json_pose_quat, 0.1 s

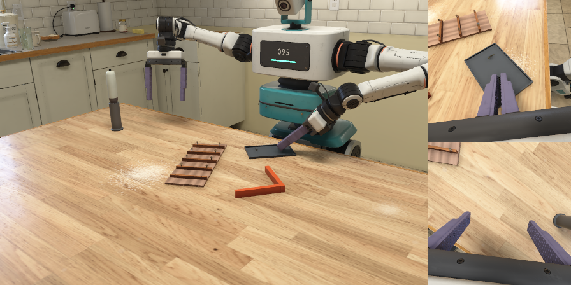R 424 -328 889, 21 11 -97, 46 -89 0, 117. L 369 139 786, 22 -71 -67, -96 -29 0, 6. Base. Camera 1455 799 1275, -71 -62 -35, -65 76 -3
{"right": {"position": [0.424, -0.328, 0.889], "rotation": [0.028, -0.965, -0.234, -0.115], "gripper": 0.117}, "left": {"position": [0.369, 0.139, 0.786], "rotation": [0.241, 0.734, -0.544, 0.327], "gripper": 0.006}, "base": [0.000, 0.000, 0.000]}

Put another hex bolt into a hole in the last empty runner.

{"right": {"position": [0.424, -0.327, 0.889]}, "left": {"position": [0.376, 0.136, 0.799], "rotation": [0.224, 0.726, -0.561, 0.328], "gripper": 0.003}}
